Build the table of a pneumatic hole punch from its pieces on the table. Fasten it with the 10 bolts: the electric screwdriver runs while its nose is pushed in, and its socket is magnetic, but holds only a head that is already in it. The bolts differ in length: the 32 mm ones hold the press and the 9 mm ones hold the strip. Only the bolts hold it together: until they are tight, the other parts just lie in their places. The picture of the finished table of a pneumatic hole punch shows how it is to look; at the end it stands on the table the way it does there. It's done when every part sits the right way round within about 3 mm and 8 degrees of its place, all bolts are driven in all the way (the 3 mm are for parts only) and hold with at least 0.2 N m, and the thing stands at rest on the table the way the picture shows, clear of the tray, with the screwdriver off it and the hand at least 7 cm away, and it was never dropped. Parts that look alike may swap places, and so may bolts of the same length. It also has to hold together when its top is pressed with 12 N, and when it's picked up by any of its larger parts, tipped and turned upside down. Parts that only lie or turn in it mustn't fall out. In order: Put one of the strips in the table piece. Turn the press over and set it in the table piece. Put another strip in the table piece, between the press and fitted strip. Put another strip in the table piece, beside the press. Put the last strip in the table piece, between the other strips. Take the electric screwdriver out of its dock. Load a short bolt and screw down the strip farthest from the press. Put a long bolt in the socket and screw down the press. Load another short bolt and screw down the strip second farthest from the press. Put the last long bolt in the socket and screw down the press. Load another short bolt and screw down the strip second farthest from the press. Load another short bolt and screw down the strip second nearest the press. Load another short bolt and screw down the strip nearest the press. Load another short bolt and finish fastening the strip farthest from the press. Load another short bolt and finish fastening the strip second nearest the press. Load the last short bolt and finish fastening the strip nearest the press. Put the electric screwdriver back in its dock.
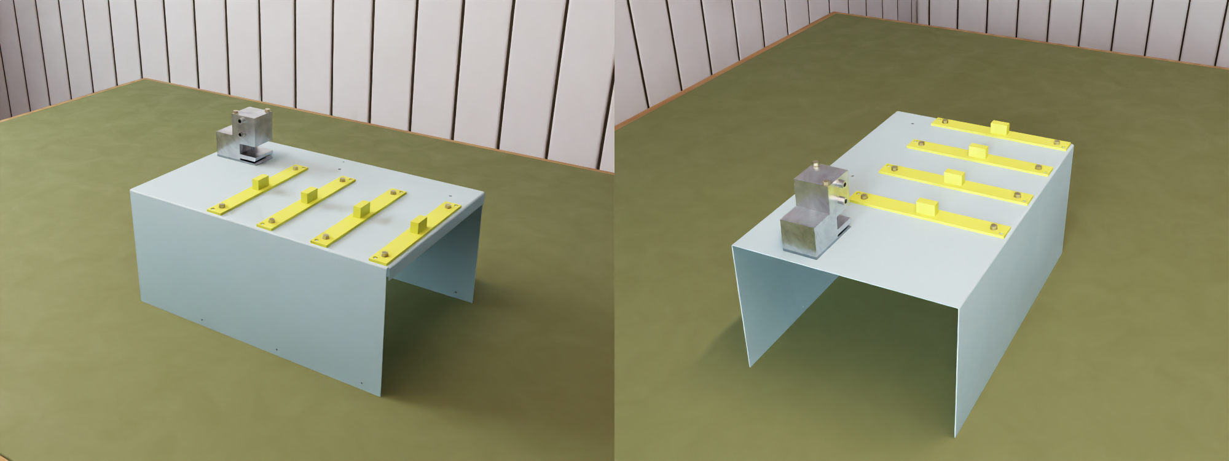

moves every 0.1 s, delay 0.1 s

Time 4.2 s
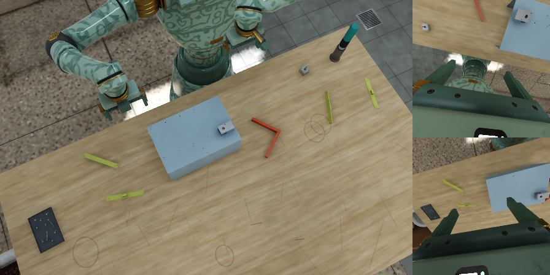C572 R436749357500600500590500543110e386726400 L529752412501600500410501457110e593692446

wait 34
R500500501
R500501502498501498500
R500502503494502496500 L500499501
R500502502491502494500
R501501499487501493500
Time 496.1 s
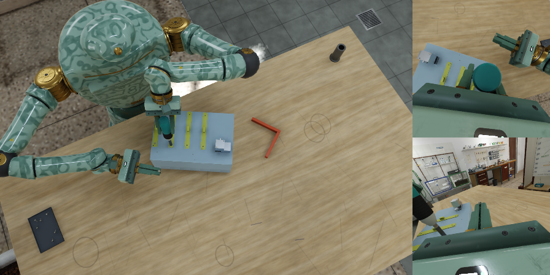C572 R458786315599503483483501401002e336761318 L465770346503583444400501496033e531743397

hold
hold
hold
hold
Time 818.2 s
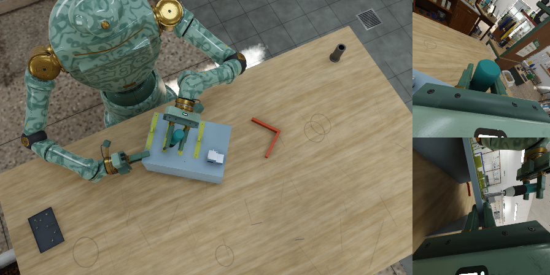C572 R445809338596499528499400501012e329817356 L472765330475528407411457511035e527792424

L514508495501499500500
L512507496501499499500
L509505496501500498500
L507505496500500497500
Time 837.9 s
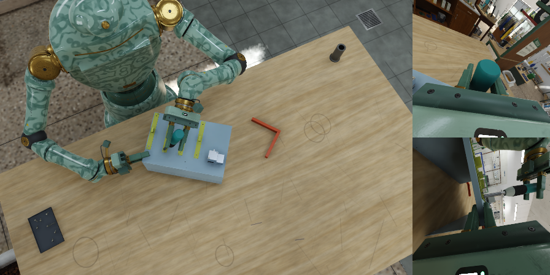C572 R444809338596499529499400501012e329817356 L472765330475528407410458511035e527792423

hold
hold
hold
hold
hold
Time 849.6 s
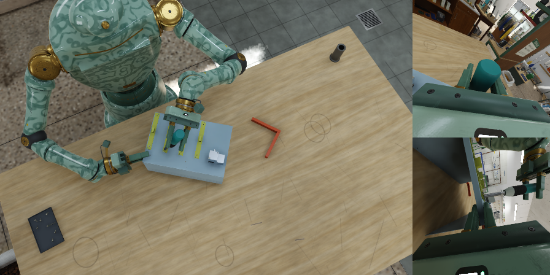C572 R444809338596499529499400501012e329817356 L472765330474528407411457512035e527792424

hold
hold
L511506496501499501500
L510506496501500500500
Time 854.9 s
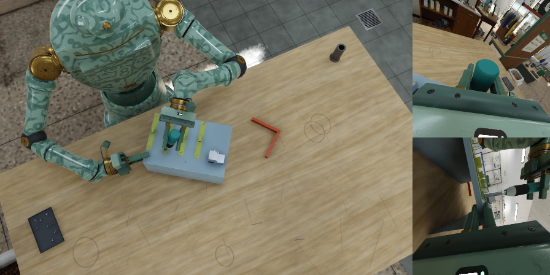C572 R444809337596499529499400500012e328817356 L469765329479530407405470512034e526789420

hold
L498499501
hold
hold
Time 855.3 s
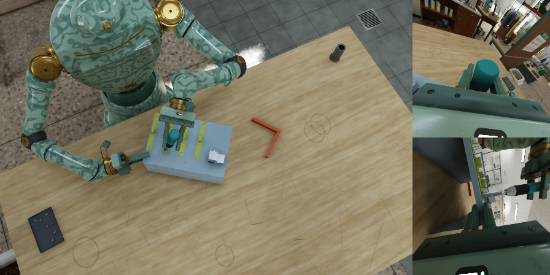C572 R444809337596499529499400500012e328817356 L469765329479530407405470511034e526789420

hold
hold
hold
hold
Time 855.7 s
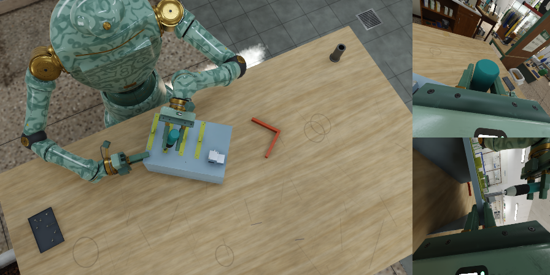C572 R444809337596499529499400500012e328817356 L469765329479530407405470511034e526789420

hold
hold
hold
hold
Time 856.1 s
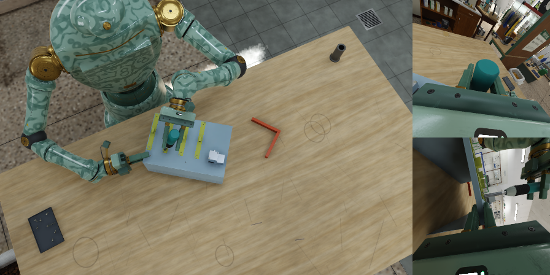C572 R444809337596499529499400500012e328817356 L469765329479530407405471511034e526789420

hold
hold
hold
hold
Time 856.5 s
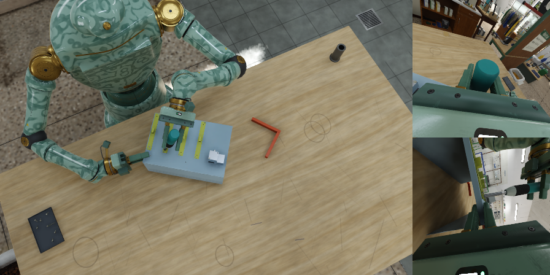C572 R444809337596499529499400500012e328817356 L469765329479530407405471512034e526789420

hold
hold
hold
hold
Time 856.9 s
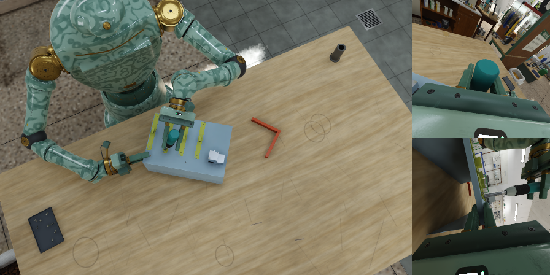C572 R444809337596499529499400500012e328817356 L469765329479530407405471512034e526789420

hold
hold
hold
hold
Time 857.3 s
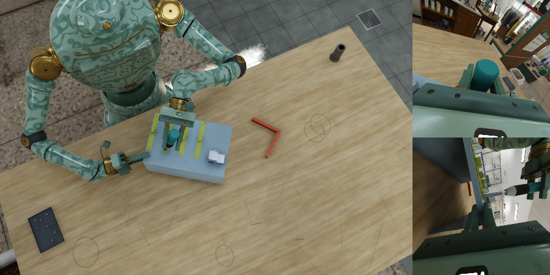C572 R444809337596499529499400500012e328817356 L469765330479530407405471511034e526789420

hold
hold
hold
hold
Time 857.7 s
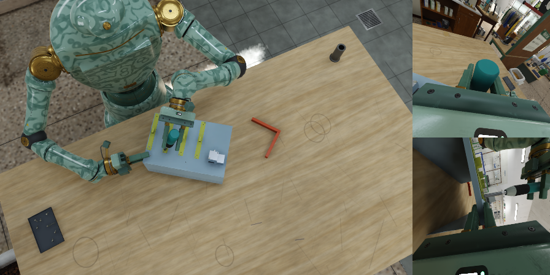C572 R444809337596499529499400500012e328817356 L469765330479530407405471511034e526789420

hold
hold
hold
hold
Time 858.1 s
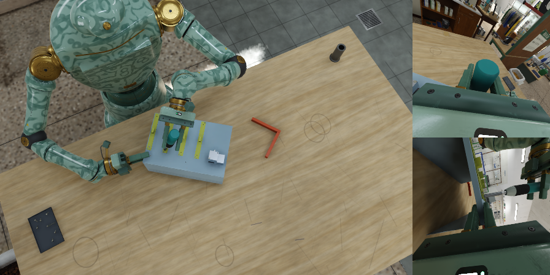C572 R444809337596499529499400500012e328817356 L469765330480530407405471511034e526789420

L499500501
L499499501
hold
hold
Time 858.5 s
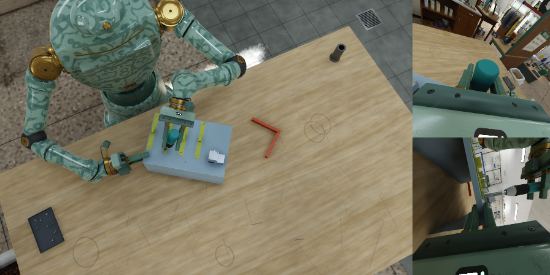C572 R444809337596499529499400500012e328817356 L469765330479530407405471511034e526789420

hold
hold
hold
hold
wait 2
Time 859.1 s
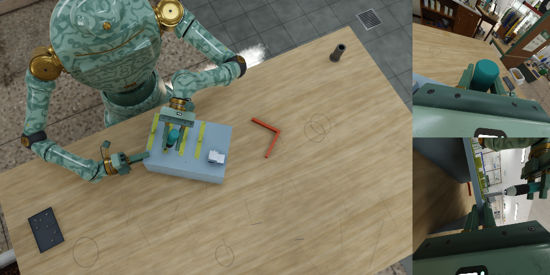C572 R444809337596499529499400500012e328817356 L469765330479530407405471511034e526789420

hold
hold
hold
hold
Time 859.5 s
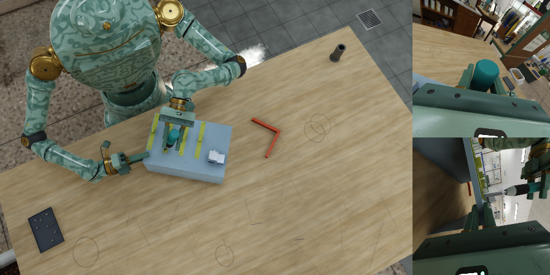C572 R444809337596499529499400500012e328817356 L469765330479530407405471511034e526789420

hold
hold
hold
hold
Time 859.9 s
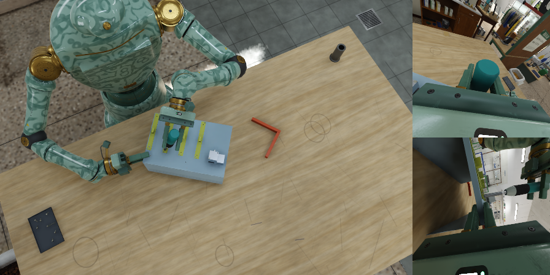C572 R444809337596499529499400500012e328817356 L469765330479530407405471511034e526789420

hold
hold
hold
L499500500
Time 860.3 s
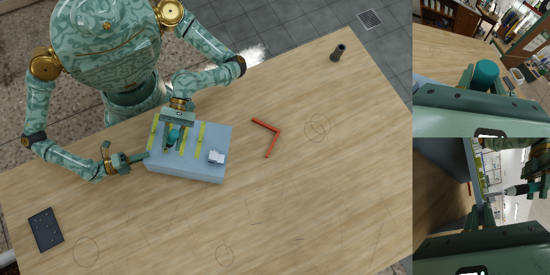C572 R444809337596499529499400500012e328817356 L469765330479531407405471512034e526789420

L500500500500500502500
L501500500
L501500501500500502500
L501499501500500502500
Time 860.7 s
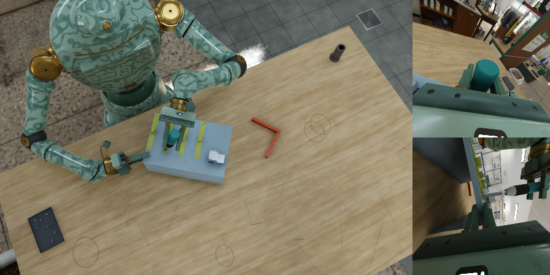C572 R444809337596499529499400500012e328817356 L469765330479530407405470512033e526789420

L501500500
L501500500
hold
hold
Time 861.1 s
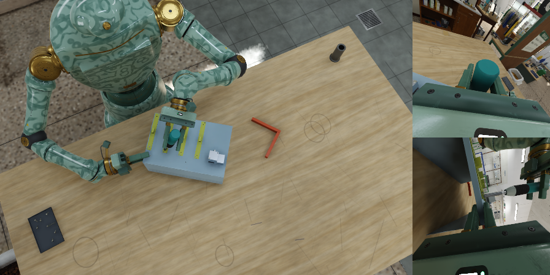C572 R444809337596499529499400500012e329817356 L469765330479530407406469512034e526789420

hold
hold
hold
hold
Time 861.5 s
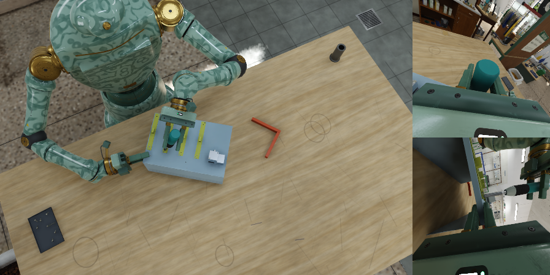C572 R444809337596499529499400500012e329817356 L469765330479530407406469512034e526789420

hold
L500500500500500501500
L501499501
hold
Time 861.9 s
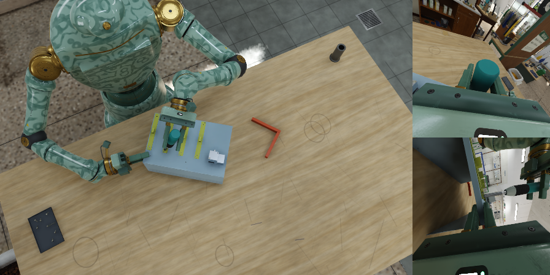C572 R444809337596499529499400500012e329817356 L470765329478530407406469512034e526789420

hold
L500500500
L500499500
hold
